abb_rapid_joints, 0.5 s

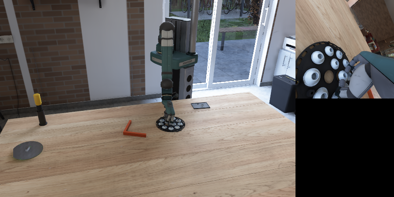R joints -47 61 89 -11 -24, 503 470 11, 24 -10 -97, 41 91 0, 13, tips 17 28 107, 17 67 107, 7 45 63. Torso joints 648. Base. Camera 1405 1344 803, -58 -68 -45, -75 66 -1
MoveAbsJ [-46.7,60.9,89.4,-10.5,-24.0], vmax, fine, tool0;
g_MoveTo 13.4;
Set_thumb [16.9,27.7,106.7];
Set_index [17.3,67.0,107.4];
Set_middle [6.7,45.1,62.5];
Set_torso [647.7];
Set_base [0.0,0.0,0.0];

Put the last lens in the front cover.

MoveAbsJ [-46.8,61.4,89.1,-10.7,-23.9], vmax, fine, tool0;
g_MoveTo 0.0;
Set_thumb [17.2,33.5,104.3];
Set_index [17.7,61.4,105.4];
Set_middle [6.7,44.3,63.1];
